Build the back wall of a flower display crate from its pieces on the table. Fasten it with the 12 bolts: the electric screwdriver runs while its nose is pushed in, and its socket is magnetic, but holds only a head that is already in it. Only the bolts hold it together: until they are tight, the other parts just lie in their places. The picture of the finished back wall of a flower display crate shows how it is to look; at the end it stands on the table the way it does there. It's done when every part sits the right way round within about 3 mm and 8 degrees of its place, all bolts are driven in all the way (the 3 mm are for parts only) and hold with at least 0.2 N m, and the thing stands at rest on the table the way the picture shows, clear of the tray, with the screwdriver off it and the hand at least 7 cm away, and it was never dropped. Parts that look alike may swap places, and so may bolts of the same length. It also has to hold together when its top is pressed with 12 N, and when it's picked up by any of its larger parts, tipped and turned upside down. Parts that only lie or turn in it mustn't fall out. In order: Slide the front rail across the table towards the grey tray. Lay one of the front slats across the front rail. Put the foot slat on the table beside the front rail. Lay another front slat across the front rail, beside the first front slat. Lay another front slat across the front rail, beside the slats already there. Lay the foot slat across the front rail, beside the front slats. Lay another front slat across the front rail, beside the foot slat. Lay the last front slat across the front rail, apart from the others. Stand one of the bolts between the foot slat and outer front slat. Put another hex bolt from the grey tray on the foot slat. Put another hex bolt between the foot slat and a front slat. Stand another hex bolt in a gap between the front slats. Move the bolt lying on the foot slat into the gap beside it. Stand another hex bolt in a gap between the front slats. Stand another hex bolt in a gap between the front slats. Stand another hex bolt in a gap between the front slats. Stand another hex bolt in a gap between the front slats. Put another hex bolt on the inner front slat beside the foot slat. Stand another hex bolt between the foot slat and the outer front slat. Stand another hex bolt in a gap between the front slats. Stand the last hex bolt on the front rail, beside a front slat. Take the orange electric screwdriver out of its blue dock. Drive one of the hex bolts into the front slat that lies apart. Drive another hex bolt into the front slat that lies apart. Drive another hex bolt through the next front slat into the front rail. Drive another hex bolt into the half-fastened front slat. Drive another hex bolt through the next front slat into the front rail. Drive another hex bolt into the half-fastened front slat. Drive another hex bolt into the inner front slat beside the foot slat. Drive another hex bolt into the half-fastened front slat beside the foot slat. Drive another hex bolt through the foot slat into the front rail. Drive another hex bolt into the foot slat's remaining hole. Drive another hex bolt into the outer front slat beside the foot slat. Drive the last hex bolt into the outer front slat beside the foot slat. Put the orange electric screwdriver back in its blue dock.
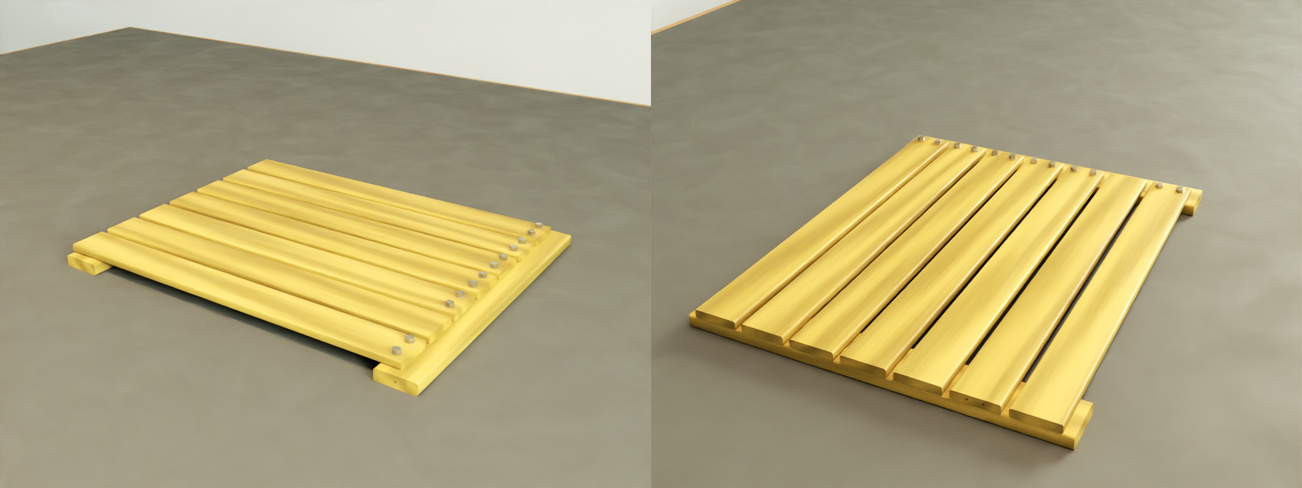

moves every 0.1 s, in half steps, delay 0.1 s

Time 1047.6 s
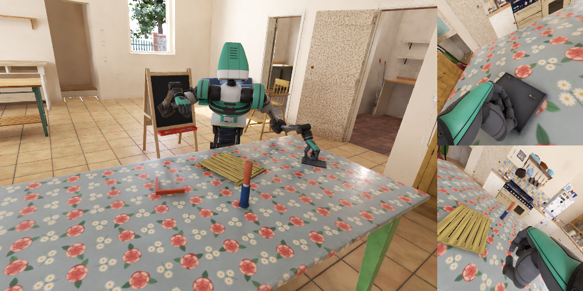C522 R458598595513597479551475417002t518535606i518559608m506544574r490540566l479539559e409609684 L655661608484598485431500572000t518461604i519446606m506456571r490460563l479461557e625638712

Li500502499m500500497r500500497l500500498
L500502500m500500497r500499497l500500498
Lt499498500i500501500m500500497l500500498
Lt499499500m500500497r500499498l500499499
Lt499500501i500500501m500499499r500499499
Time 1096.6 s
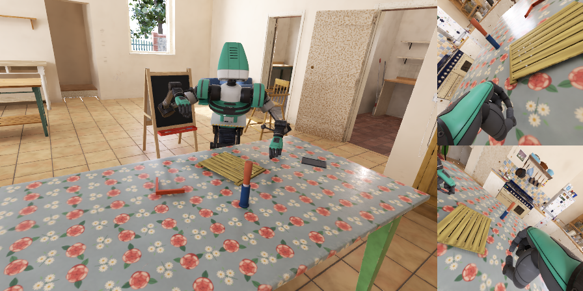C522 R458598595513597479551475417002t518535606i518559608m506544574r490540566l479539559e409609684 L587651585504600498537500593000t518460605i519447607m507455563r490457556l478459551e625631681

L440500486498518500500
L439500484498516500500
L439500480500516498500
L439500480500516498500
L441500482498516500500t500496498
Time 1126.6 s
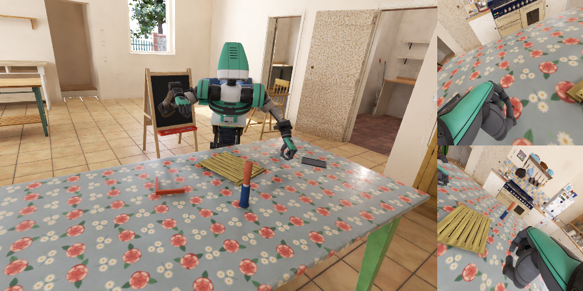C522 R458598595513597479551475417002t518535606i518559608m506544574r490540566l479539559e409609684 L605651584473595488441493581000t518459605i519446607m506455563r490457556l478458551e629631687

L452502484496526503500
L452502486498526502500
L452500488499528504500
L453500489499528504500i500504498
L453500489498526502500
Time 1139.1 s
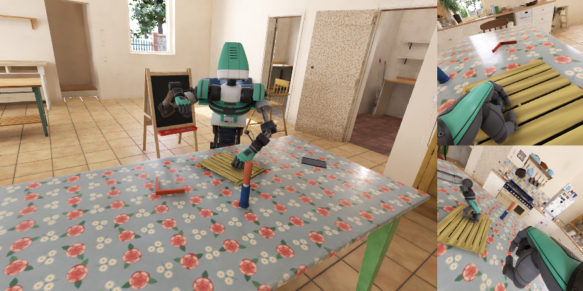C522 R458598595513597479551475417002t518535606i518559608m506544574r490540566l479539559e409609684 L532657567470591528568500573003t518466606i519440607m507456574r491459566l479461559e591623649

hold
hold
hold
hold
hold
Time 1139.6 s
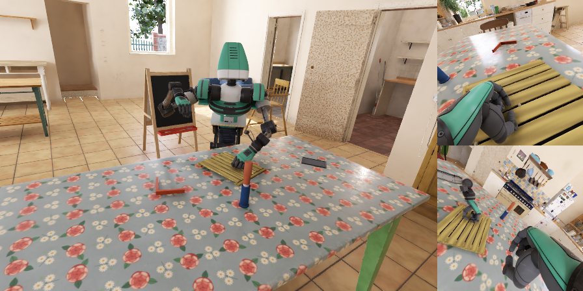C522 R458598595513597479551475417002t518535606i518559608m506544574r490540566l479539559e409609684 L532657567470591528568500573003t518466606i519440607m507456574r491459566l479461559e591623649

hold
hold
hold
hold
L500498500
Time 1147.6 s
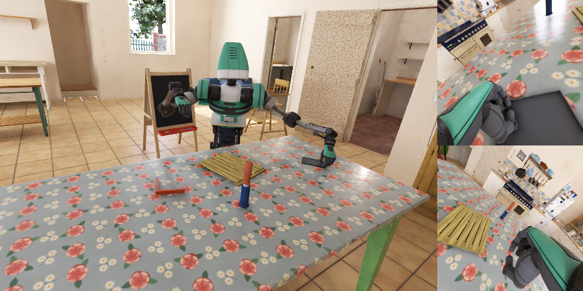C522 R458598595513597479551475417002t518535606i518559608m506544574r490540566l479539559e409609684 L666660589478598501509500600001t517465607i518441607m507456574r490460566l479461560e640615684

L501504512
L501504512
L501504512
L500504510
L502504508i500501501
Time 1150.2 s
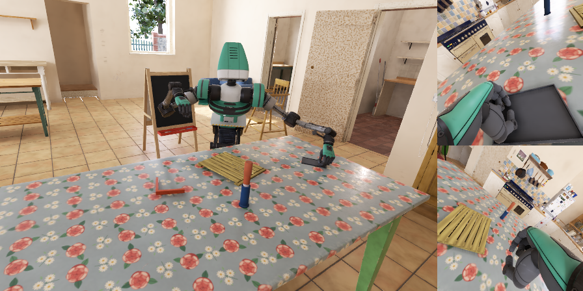C522 R458598595513597479551475417002t518535606i518559608m506544574r490540566l479539559e409609684 L666661593478598502509500600001t517465606i518441608m507456574r490460566l479461560e641616689

hold
Lt501501501
L500496500
L500488500e507490505
L500468500t500501501i500501500
L500446502t499500500
L500422502
L500408500
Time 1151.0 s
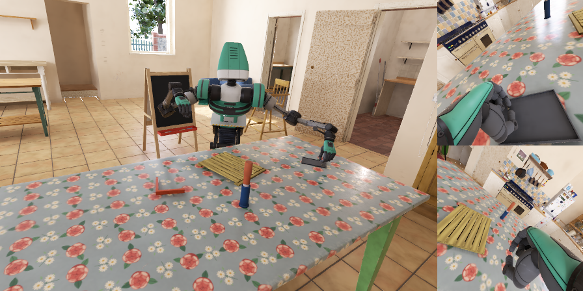C522 R458598595513597479551475417002t518535606i518559608m506544574r490540566l479539559e409609684 L666652593478598502509500600002t518466607i518441608m507456574r490460566l479461560e643613690

L498398498
L498394498
L500394502
L502396502
L502396500
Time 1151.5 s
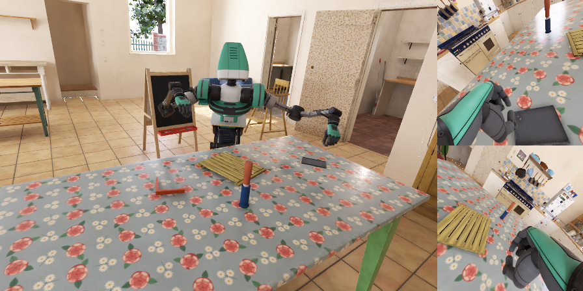C522 R458598595513597479551475417002t518535606i518559608m506544574r490540566l479539559e409609684 L666625593479598502509500600002t517466607i518441608m507456574r490460566l479461560e647604688

L500396498
L498402498500498500500
L498414500500492500500
L500434502502486500500
L502456502502478500500
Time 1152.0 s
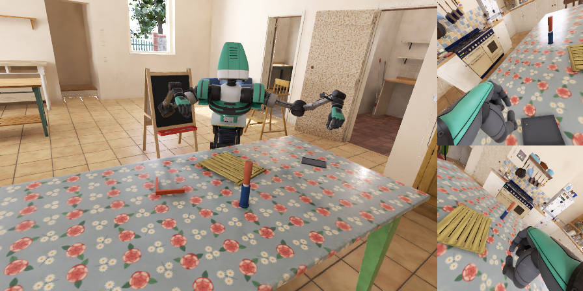C522 R458598595513597479550475417002t518535606i518559608m506544574r490540566l479539559e409609684 L666602593478598501506500600002t517466607i518441608m507456574r490460566l479461560e648593682

L502478502504470499500
L500492502504466497500
L498498502504464497500
L498498502504462497500
L500500500504462497500e508486521
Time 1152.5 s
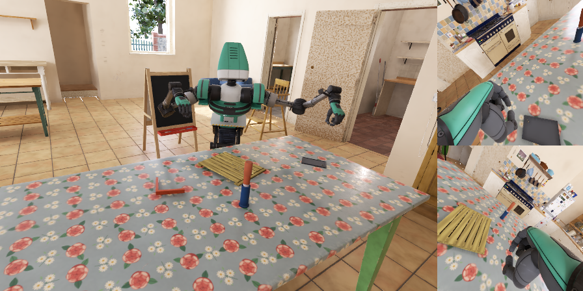C522 R458598595513597479551475417002t518535606i518559608m506544574r490540566l479539559e409609684 L666596593480598498475497597002t517466607i518441608m507456574r490460566l479461560e649590686

L498500500504462499500
L498500502504462499500
L500500502505460497500
L500500502505460497500
L498500500504462497500
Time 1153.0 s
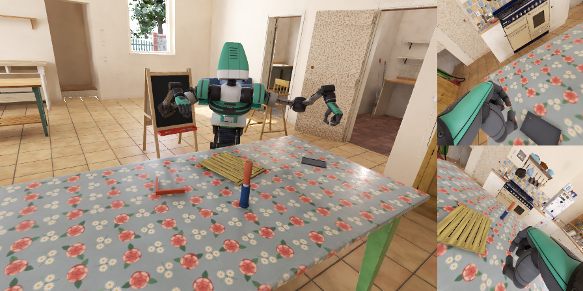C522 R458598595513597479551475417002t518535606i518559608m506544574r490540566l479539559e409609684 L666596593483599495442494581002t517466607i518441608m507456574r490460566l479461560e651588689

L498502500504462497500
L500500502504462497500
L500498502505462497500
L498500502505462497500
L498500500505462497500
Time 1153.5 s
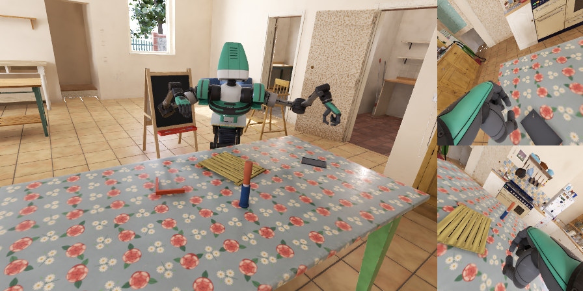C522 R458598595513597479551475417002t518535606i518559608m506544574r490540566l479539559e409609684 L666596593488599494417493556002t517466607i518441608m507456574r490460566l479461560e649589685

L498500500505462497500
L498500502504462497500
L500500502504462497500
L500500500506462499500
L498498498506462499500e488484470
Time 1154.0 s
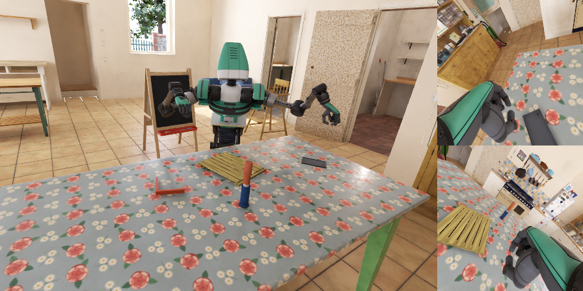C522 R458598595513597479551475417002t518535606i518559608m506544574r490540566l479539559e409609684 L666596594492599494403494523002t517466607i518441608m507456574r490460566l479461560e645592676

L498498498505466497500e500458490
L500498502504468497500e507442503
L500498502504468497500e502438502
L500502502504468499500e497440496
L500502500504468499500e492442493
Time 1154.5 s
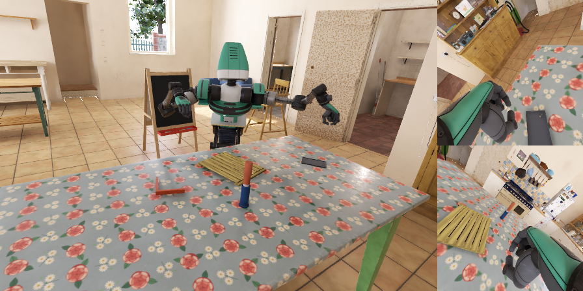C522 R458598595513597479550475417002t518535606i518559608m506544574r490540566l479539559e409609684 L666596594496600496401495491002t517466607i518441608m507456574r490460566l479461560e644581672

L500502500504468497500e487442488
Re500504498 L500500500504466497500e482444481
L498500502504462497500e475444477
Re498512492 L503504504505460497500e471458471
L500506498504468497500
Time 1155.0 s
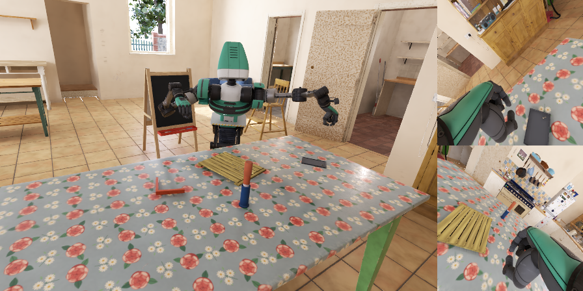C522 R458598595513597479550475417002t518535606i518559608m506544574r490540566l479539559e409609685 L666596594498600498409498459002t517466607i518441608m507456574r490460566l479461560e640567668

L503538504506474499500e483498477
Re500498500 L500550500502482500500
L500574502502490500500e501518494
L500602502502496500500
L499596496
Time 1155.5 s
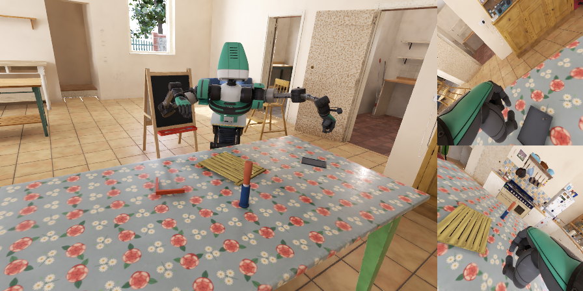C522 R458598595513597479551475417002t518535606i518559608m506544574r490540566l479539559e409609684 L666610594500600500418500443002t517466607i518441608m507456574r490460566l479461560e637566663

L501608504
L501602504
L501600504e501526494
L498598502
L498588500
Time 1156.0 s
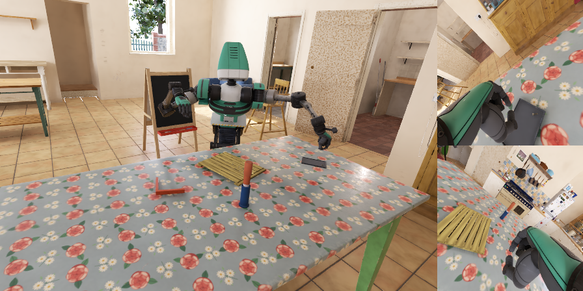C522 R458598595513597479551475417002t518535606i518559608m506544574r490540566l479539559e409609684 L666638594500600500418500443002t517466607i518441608m507456574r490460566l479461560e638574663

L500570500
L502548502
L500528502
L500512500
L500502500
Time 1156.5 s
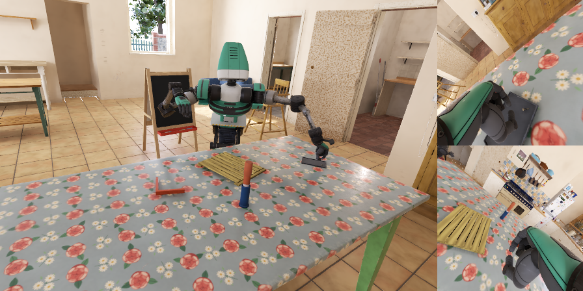C522 R458598595513597479551475417002t518535606i518559608m506544574r490540566l479539559e409609684 L666653594500600500418500443002t517466607i518441608m507456574r490460566l479461560e637580661

hold
hold
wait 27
L500500498500506500500
L501502496500514500500
L501502496500522500500
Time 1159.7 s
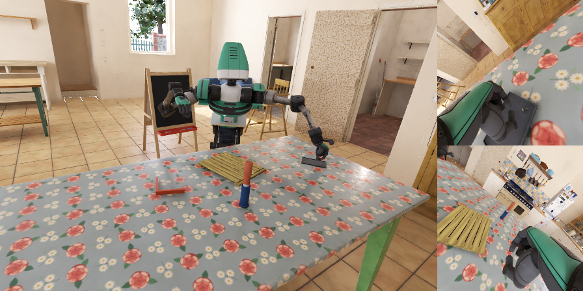C522 R458598595513597479551475417002t518535606i518559608m506544574r490540566l479539559e409609684 L666653594500600500417500444002t517466607i518441608m507456574r490460566l479461560e637580661

L501504494500530500500
L503504493500534500500
L504506491500536500500e515492521
L505506493498536500500
L502504491498536500500
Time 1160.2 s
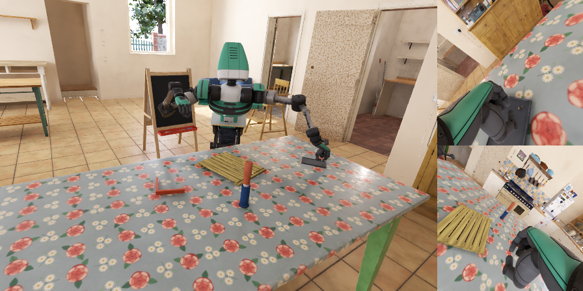C522 R458598595513597479551475417002t518535606i518559608m506544574r490540566l479539559e409609684 L667654592500600501405500469002t517466607i518441608m507456574r490460566l479461560e640579665

L503502493500536500500
L503504493500536500500
L503506493498536500500
L505506493498536500500
L504506491500534500500
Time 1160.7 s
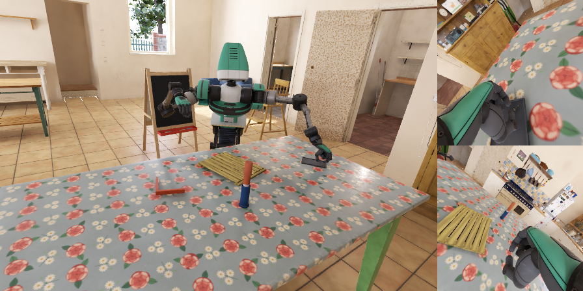C522 R458598595513597479551475417002t518535606i518559608m506544574r490540566l479539559e409610684 L668656590500600500400500502002t517466607i518441608m507456574r490460566l479461560e644580672

L502508491500530500500
L503510495498520500500e504498509
L502512498498512500500
L498514502
L495514503
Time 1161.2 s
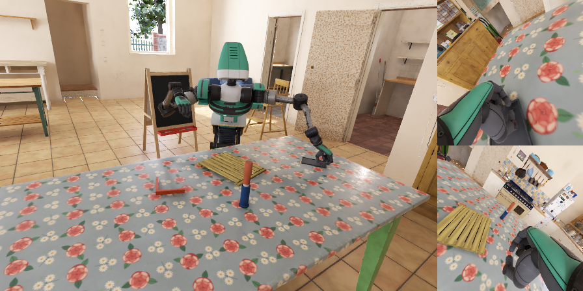C522 R458598595513597478550475418002t518535606i518559608m506544574r490540566l479539559e409609684 L668658588500600500403500525002t517466607i518441608m507456574r490460566l479461560e646580675

L492508502
L490504502
L489502504i500499500
L489504504
L491504504i500499501
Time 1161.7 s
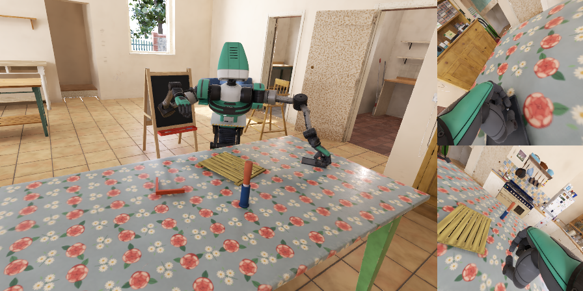C522 R458598595513597479551475417002t518535606i518559608m506544574r490540566l479539559e409609684 L667660589500600499403500526002t517466607i518442607m507456574r490460566l479461560e646580675

L495504503
hold
hold
Li499499502
hold
Li499498502
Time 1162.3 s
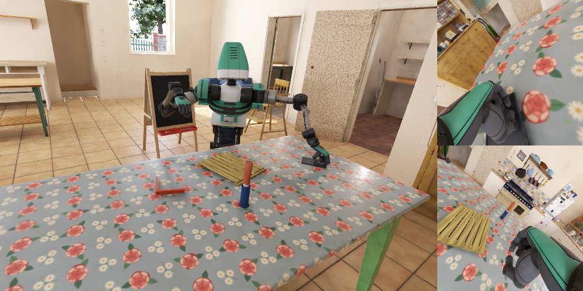C522 R458598595513597479550475417002t518535606i518559608m506544574r490540566l479539559e409609684 L665660589500600499403500526001t517465607i519441607m507456574r490460566l479461560e646580676

L500504502
hold
L500504502
Li499498502
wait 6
L502500502
L500496502502498500500
L500492502500494500500
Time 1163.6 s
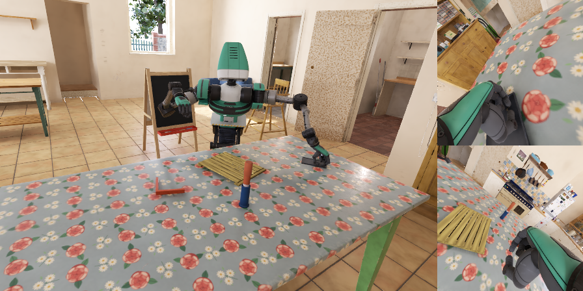C522 R458598595513597479550475417002t518535606i518559608m506544574r490540566l479539559e409609684 L665660589500600500403500526002t517465607i518440608m507456574r490460566l479461560e646580676

L500488502500488500500
L500484502500480500500i500501499
L498484502500474500500
L496488503500470500500
L498490502500466500500i500501499
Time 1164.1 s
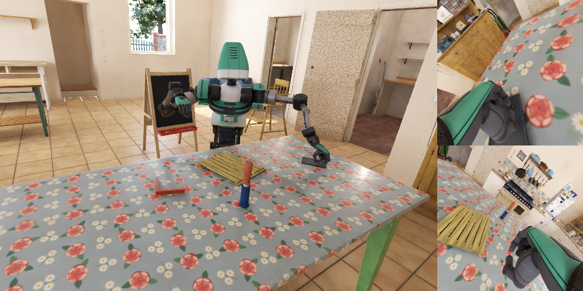C522 R458598595513597479551475417002t518535606i518559608m506544574r490540566l479539559e409609684 L665657590500600499400500509002t517465607i518440609m507456574r490460566l479461560e645580674

L498492502500464500500
L499492504502464500500e481494469
L497490505502464500500
L496488503500464500500
L498490502500466500500
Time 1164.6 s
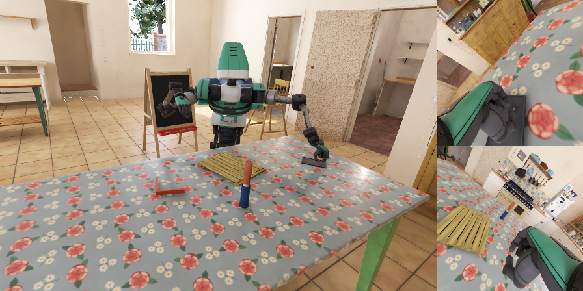C522 R458598595513597479551475417002t518535606i518559608m506544574r490540566l479539559e409609684 L664654591500600500403500476002t517466607i518441608m507456574r490460566l479461560e641579667

L501492504500468500500
L498494502500472500500
L498494502502478500500
L500496502502484500500
L500496500500490500500
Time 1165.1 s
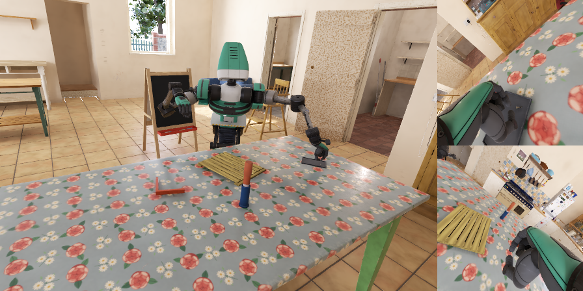C522 R458598595513597479551475417002t518535606i518559608m506544574r490540566l479539559e409609684 L664652591500600500412500452002t517466607i518441608m507456574r490460566l479461560e637580661

hold
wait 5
L500500502
hold
hold
hold
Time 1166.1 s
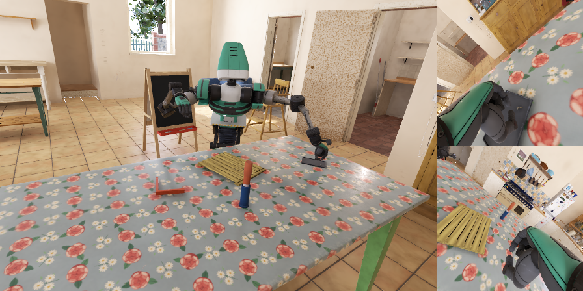C522 R458598595513597479551475417002t518535606i518559608m506544574r490540566l479539559e409609684 L664652591500600500414500449002t517466607i518441608m507456574r490460566l479461560e636580660

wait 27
L500500500500502500500
L502502500500508500500
L504506497500518500500
L505512497500526500500
L507514496500532500500
L507514496500534500500e517494521
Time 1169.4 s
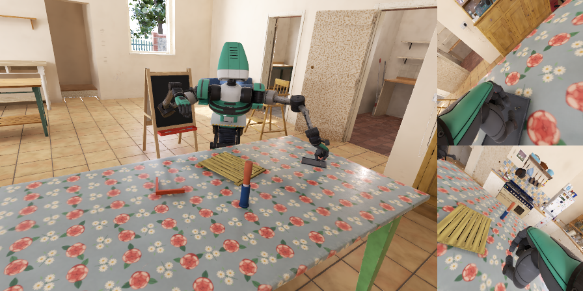C522 R458598595513597479551475417002t518535606i518559608m506544574r490540566l479539559e409609684 L665654591500600500408500460002t517466607i518441608m507456574r490460566l479461560e638580662

L505514497498532500500
L506516499500524500500
L504514497500516500500
L502516498
L500514500
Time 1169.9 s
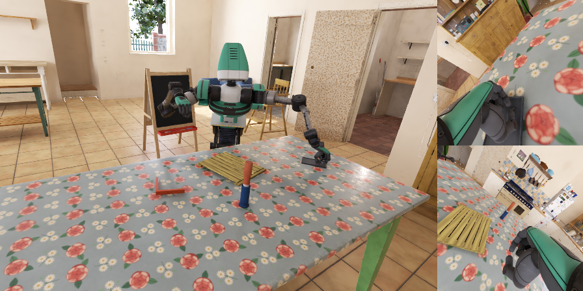C522 R458598595513597479551475417002t518535606i518559608m506544574r490540566l479539559e409610684 L666658590500600500401500484002t517466607i518441608m507456574r490460566l479461560e641580666

L500512500
L500508500
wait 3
Lt500500499
hold
hold
Li500500501
Lt500500501
hold
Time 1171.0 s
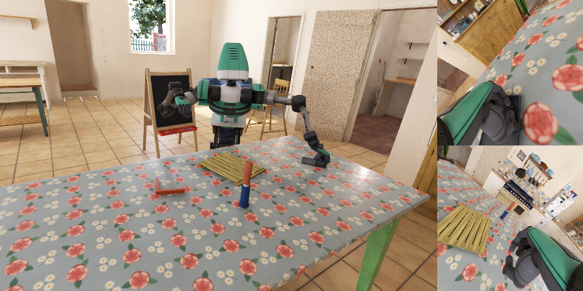C522 R458598595513597479551475417002t518535606i518559608m506544574r490540566l479539559e409610684 L666661590500600500401500484001t517465606i518441608m507456574r490460566l479461560e640581666

Lt500499500i500501500
Li500502499
L500500500t501496498i501504498m500500497r500500497l500499498
Lt501495497i501505497l501500497
Lt501495497i501504498m500500497r500500497l501499497
Li500503499m500500497r500500497l501499498
L500500500m500500497l500500498
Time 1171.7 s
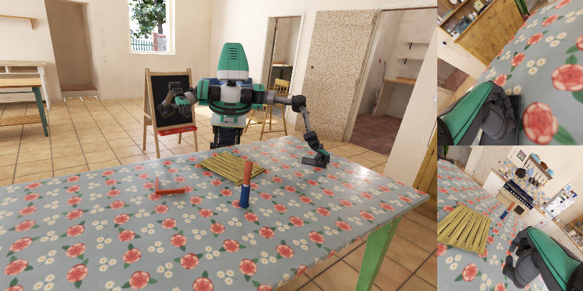C522 R458598595513597479551475417002t518535606i518559608m506544574r490540566l479539559e409610684 L666661590500600500401500484000t518461604i519446605m507456570r490460563l479460556e640581666

Lt500497500i500503500m500500497r500500497l500500498
L500502500m500500497l500500498
Lt500499501i500500501m500500497r500499497l500499498
Lt500498500i500501501m500499498
Lt500497499l500499499
